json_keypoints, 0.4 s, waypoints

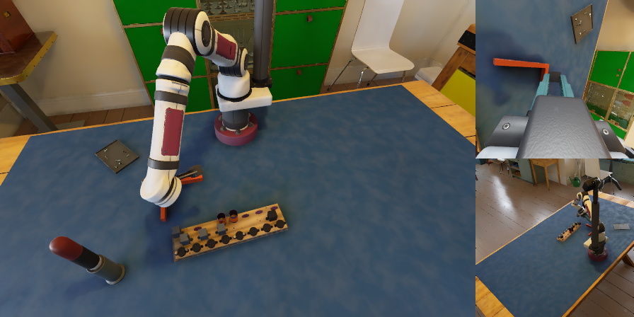R 255 -260 98, -65 -23 -73, -73 -7 68, 21. Camera 654 -95 614, -63 9 -77, 18 98 -3
{"arm": {"points": [332.8, -231.9, 185.2, 270.1, -258.3, 84.3, 240.2, -261.1, 111.8]}}

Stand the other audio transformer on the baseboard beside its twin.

{"arm": {"points": [366.9, -175.4, 191.7, 301.9, -200.8, 93.6, 286.4, -194.0, 104.1]}}
